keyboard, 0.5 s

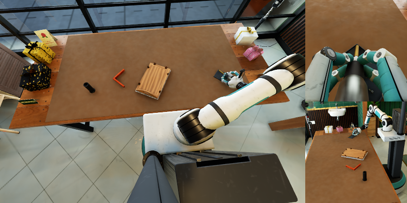R 613 778 551, -15 47 87, 63 72 -28, 20, tips 0 -22 143, 17 -6 141, 10 12 140, -11 13 142, -19 -7 143. Base. Camera 837, 0 92 38, 100 0 0

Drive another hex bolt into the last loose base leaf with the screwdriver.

> d1 r3 s13 x15
